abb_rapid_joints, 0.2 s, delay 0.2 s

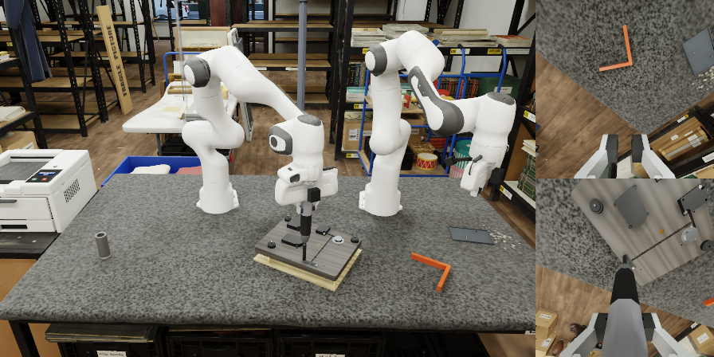R joints -7 13 46 118 -13 52 22, 520 -3 262, 3 1 -100, -42 91 0, 32. L joints -56 -14 37 131 10 61 21, 520 500 331, 0 0 -100, -71 71 0, 13. Camera 1585 -92 879, -90 -3 -44, -3 100 0
T_ROB_R: MoveAbsJ [-6.5,12.8,46.3,118.1,-12.7,51.5,21.5], vmax, fine, tool0;
T_ROB_R: g_MoveTo 32.3;
T_ROB_L: MoveAbsJ [-55.6,-13.9,36.8,131.1,9.7,60.9,20.9], vmax, fine, tool0;
T_ROB_L: g_MoveTo 13.4;

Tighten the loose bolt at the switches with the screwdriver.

T_ROB_R: MoveAbsJ [-6.3,13.4,46.0,118.5,-13.2,50.7,21.9], vmax, fine, tool0;
T_ROB_R: g_MoveTo 22.3;
